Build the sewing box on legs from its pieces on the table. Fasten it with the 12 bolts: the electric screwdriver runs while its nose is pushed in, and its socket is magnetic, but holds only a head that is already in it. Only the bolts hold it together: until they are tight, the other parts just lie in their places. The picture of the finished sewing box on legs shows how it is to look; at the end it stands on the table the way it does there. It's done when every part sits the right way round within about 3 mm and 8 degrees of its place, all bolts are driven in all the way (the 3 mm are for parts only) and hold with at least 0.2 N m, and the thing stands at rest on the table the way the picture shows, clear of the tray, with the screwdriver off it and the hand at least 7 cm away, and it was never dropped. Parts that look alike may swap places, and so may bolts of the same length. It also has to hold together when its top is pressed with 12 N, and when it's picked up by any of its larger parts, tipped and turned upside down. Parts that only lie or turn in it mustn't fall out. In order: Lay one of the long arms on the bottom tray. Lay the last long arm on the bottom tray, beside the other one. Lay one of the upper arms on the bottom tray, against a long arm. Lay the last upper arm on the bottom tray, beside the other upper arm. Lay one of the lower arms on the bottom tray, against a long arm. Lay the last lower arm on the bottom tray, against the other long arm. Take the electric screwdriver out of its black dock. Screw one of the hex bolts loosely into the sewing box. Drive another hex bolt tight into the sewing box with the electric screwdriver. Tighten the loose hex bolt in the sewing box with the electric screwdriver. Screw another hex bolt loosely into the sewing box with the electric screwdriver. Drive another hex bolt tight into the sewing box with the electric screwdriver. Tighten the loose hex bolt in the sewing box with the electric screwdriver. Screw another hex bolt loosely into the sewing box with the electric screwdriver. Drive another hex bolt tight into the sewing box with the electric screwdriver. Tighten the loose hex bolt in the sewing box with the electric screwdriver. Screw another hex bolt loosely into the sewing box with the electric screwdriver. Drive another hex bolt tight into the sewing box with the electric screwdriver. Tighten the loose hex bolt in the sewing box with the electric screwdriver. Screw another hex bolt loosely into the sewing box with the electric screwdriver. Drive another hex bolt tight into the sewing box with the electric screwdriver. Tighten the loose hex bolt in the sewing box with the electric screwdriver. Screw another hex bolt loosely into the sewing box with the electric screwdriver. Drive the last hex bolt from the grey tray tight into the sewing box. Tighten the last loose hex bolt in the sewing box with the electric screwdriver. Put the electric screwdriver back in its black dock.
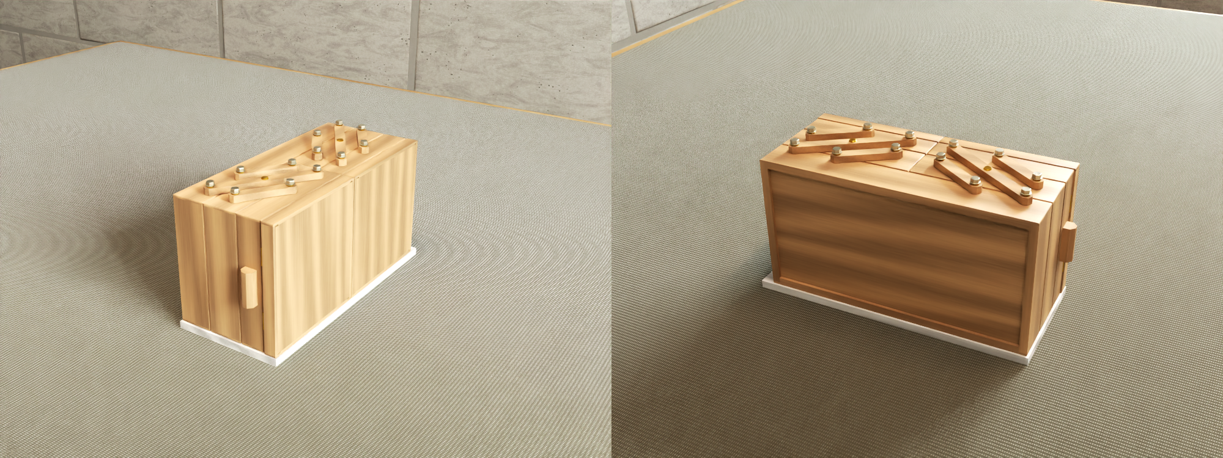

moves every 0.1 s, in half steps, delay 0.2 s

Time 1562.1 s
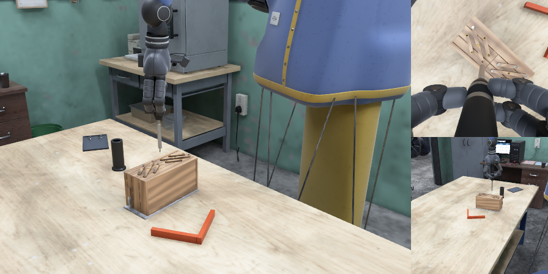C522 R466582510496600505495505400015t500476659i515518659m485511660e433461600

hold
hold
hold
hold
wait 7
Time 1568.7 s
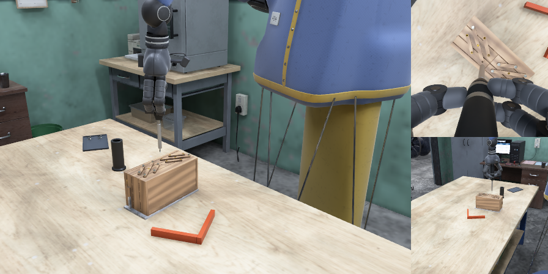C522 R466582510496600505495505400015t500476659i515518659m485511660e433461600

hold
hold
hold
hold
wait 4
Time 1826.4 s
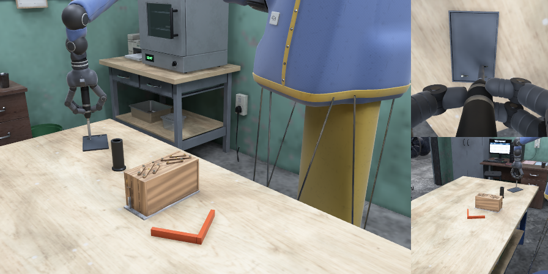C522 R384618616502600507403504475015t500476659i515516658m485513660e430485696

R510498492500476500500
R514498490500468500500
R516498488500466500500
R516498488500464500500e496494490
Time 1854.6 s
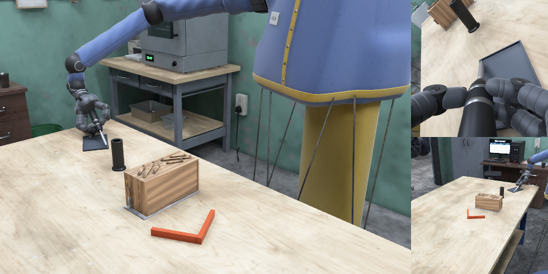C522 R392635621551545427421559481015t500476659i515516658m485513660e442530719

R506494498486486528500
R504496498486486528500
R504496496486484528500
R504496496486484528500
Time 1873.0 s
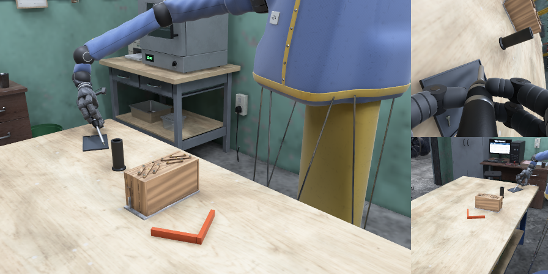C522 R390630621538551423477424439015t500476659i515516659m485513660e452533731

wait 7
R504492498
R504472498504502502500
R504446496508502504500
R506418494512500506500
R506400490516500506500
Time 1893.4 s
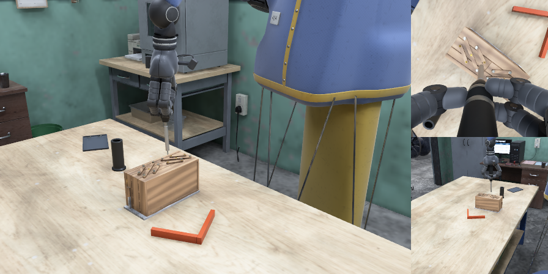C522 R472582505497600506483506402015t500476659i515515658m485513660e437458593

hold
hold
hold
hold
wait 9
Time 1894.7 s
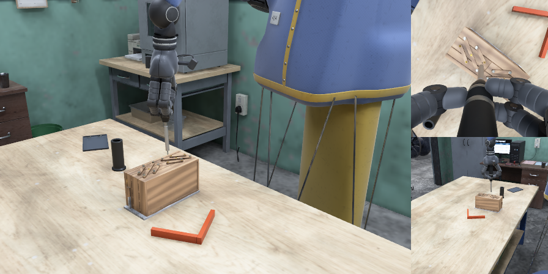C522 R472582505497600506483506402015t500476659i515515658m485513660e437458593

hold
hold
hold
hold
Rt500512495
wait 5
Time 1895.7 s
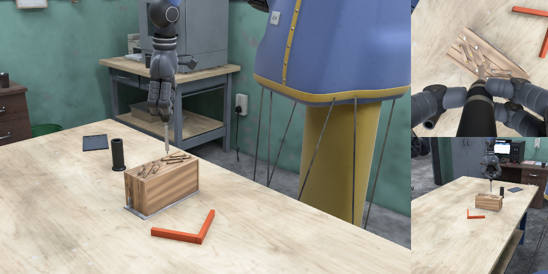C522 R472582505497600506483506402015t500476659i515515658m485513660e437458593

hold
Rt500512494
hold
hold
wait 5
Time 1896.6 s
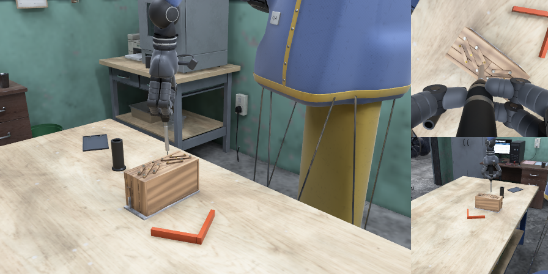C522 R472582505497600506483506402015t500476659i515515658m485513660e437458593

hold
hold
hold
hold
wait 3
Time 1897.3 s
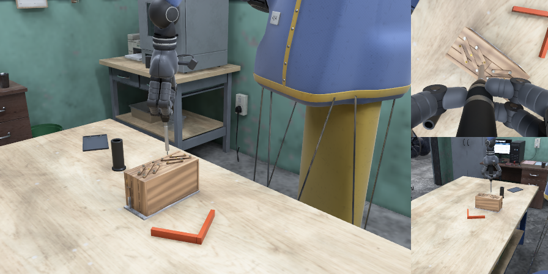C522 R472582505497600506483506402015t500476659i515515658m485513660e437458593

hold
hold
hold
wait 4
Ri500490495
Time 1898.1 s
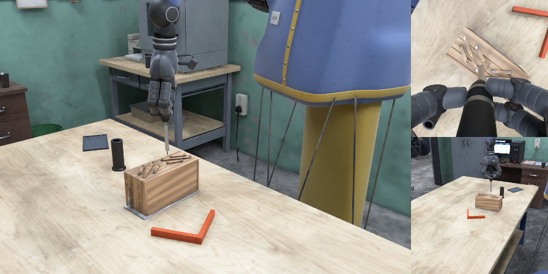C522 R472582505497600506483506402015t500476659i515515658m485513660e437458593

hold
hold
hold
hold
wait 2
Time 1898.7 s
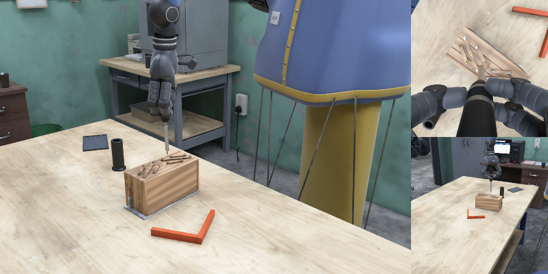C522 R472582505497600506483506402015t500476659i515515658m485513660e437458593

hold
hold
hold
hold
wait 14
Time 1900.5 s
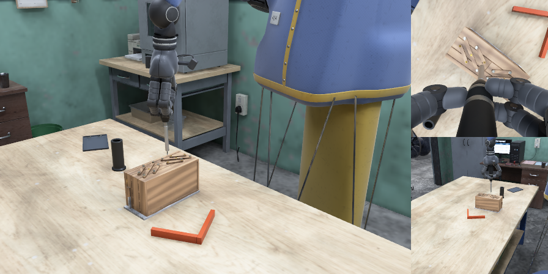C522 R472582505497600506483506402015t500476659i515515658m485513660e437458593

hold
hold
hold
hold
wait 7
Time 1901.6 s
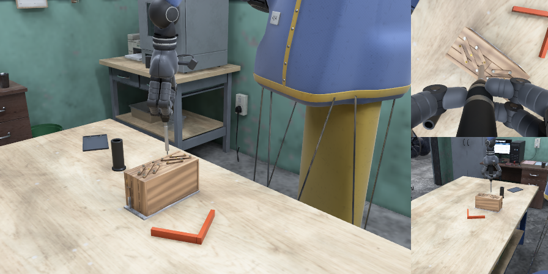C522 R472582505497600506483506402015t500476659i515515658m485513660e437458593

hold
hold
hold
hold
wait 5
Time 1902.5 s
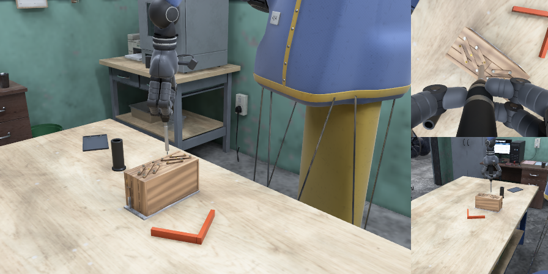C522 R472582505497600506483506402015t500476659i515515658m485513660e437458593

hold
hold
hold
hold
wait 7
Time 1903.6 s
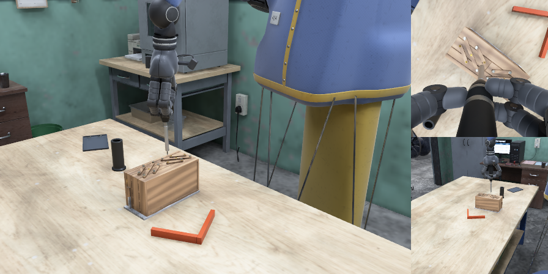C522 R472582505497600506483506402015t500476659i515515658m485513660e437458593

hold
hold
hold
hold
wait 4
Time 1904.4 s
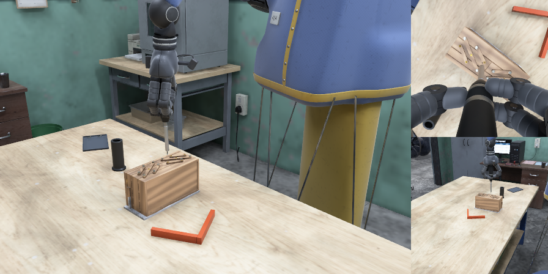C522 R472582505497600506483506402015t500476659i515515658m485513660e437458593

hold
hold
hold
hold
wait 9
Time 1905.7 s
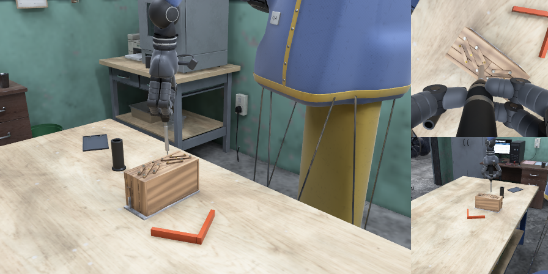C522 R472582505497600506483506402015t500476659i515515658m485513660e437458593

hold
hold
hold
hold
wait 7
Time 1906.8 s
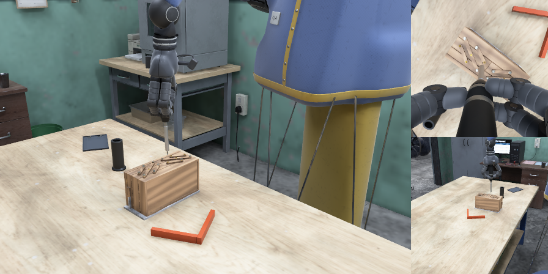C522 R472582505497600506483506402015t500476659i515515658m485513660e437458593

hold
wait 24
Rm500491496
hold
hold
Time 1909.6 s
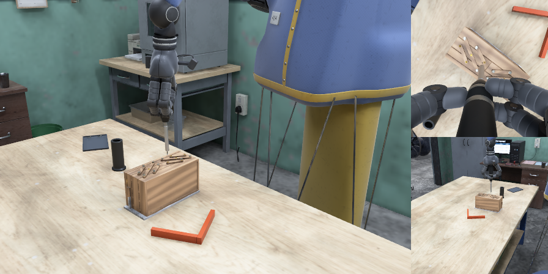C522 R472582505497600506483506402015t500476659i515515658m485513660e437458593

hold
Rm500491495
hold
hold
hold
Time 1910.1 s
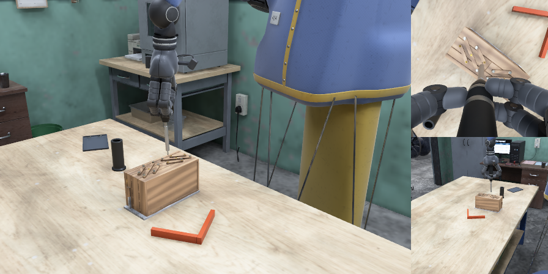C522 R472582505497600506483506402015t500476659i515515658m485513660e437458593

hold
hold
hold
hold
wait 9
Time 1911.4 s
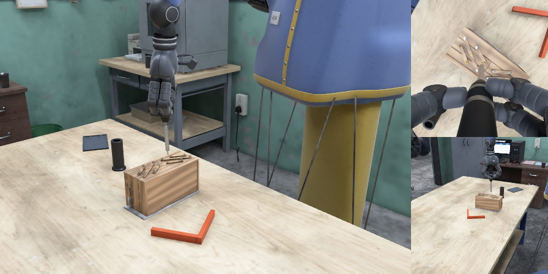C522 R472582505497600506483506402015t500476659i515515658m485513660e437458593

hold
hold
hold
hold
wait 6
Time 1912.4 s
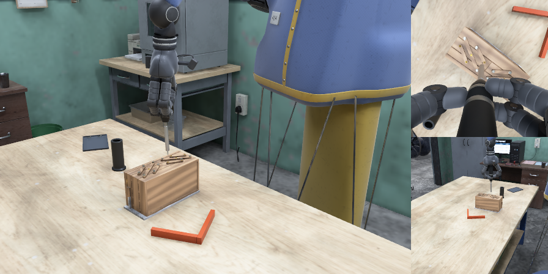C522 R472582505497600506483506402015t500476659i515515658m485513660e437458593

hold
hold
hold
hold
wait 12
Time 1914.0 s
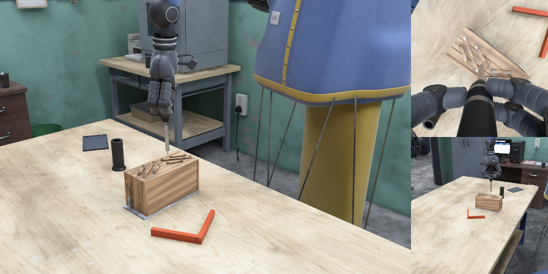C522 R472582505497600506483506402015t500476659i515515658m485513660e437458593

hold
hold
hold
hold
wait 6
